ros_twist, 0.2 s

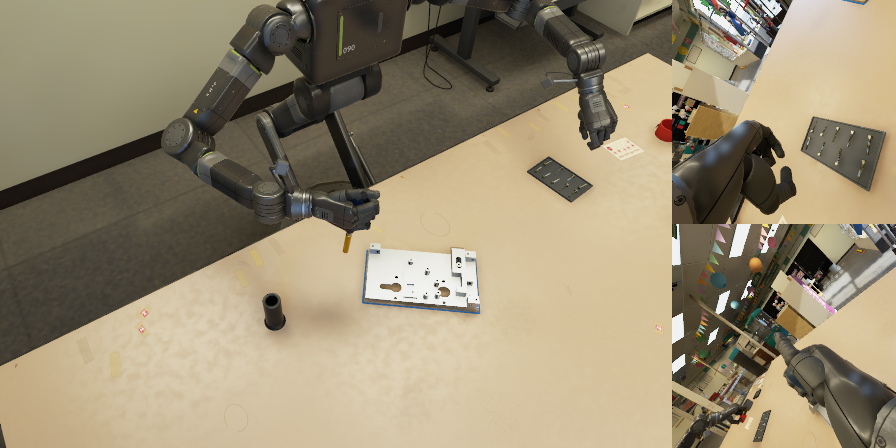R 484 -240 260, 0 100 0, 100 0 0, 0, tips 67 94 79, 22 48 84, 5 43 81, -12 39 78, -29 50 79. L 537 421 107, 11 22 -97, -89 45 1, 5, tips 18 -32 107, 18 -62 108, 6 -43 74, -10 -40 66, -21 -39 60. Base. Camera 1072 -720 1057, -54 35 -77, 54 84 0

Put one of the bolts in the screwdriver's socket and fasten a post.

right_twist: {linear: {x: 0.000, y: 0.000, z: 0.000}, angular: {x: 0.00, y: 0.00, z: 0.00}}
right_gripper: {position: 0.000}
right_thumb: {thumb_x: 0.000, thumb_y: 0.000, thumb_z: 0.000}
right_index: {index_x: 0.000, index_y: 0.000, index_z: 0.000}
right_middle: {middle_x: 0.000, middle_y: 0.000, middle_z: 0.000}
right_ring: {ring_x: 0.000, ring_y: 0.000, ring_z: 0.000}
right_little: {little_x: 0.000, little_y: 0.000, little_z: 0.000}
left_twist: {linear: {x: 0.039, y: 0.036, z: -0.158}, angular: {x: 0.02, y: -0.05, z: -0.07}}
left_gripper: {position: 0.005}
left_thumb: {thumb_x: 0.000, thumb_y: 0.000, thumb_z: 0.000}
left_index: {index_x: 0.000, index_y: 0.000, index_z: 0.000}
left_middle: {middle_x: 0.000, middle_y: 0.000, middle_z: 0.000}
left_ring: {ring_x: 0.000, ring_y: 0.000, ring_z: 0.000}
left_little: {little_x: 0.000, little_y: 0.000, little_z: 0.000}
cmd_vel: {linear: {x: 0.000, y: 0.000}, angular: {z: 0.00}}
